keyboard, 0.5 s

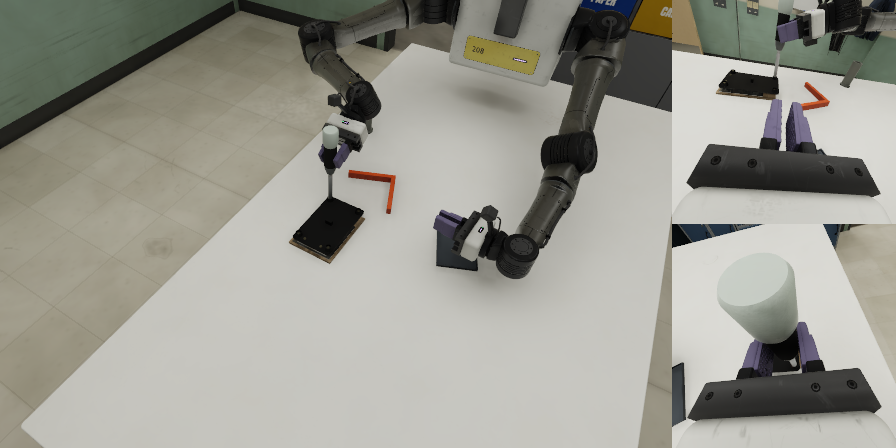R -13 703 845, -47 40 -79, -86 -1 51, 31. L 236 750 683, -81 0 58, 58 1 81, 10. Base. Camera 865, 0 74 67, 100 0 0

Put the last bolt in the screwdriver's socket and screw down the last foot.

R> a1 x31
